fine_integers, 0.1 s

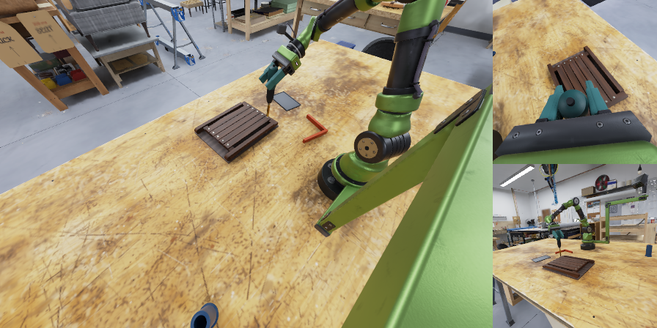R 418 -22 208, 25 73 -64, 94 -33 0, 41. Camera 32 450 536, 41 -40 -82, -69 -72 0
41816,-2180,20805,-20151,-14291,-9418,4130

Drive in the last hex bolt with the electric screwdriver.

41747,-2250,20506,-20164,-14301,-9414,3159
